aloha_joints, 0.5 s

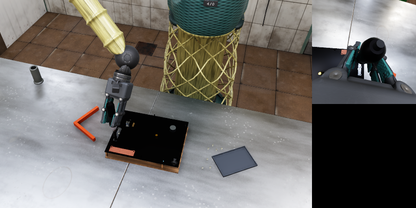R joints 126 45 25 123 41 52 -63, 735 -332 937, 62 -19 -76, -32 -95 -2, 29. Torso joints 696. Base. Camera 1410 -82 1762, -68 -9 -73, -13 99 0
[2.207, 0.789, 0.443, 2.146, 0.710, 0.907, -1.105, 0.26, 0.696, 0.000, 0.000, 0.000]

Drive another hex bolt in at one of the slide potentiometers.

[2.203, 0.785, 0.445, 2.147, 0.707, 0.910, -1.098, 0.00, 0.696, 0.000, 0.000, 0.000]
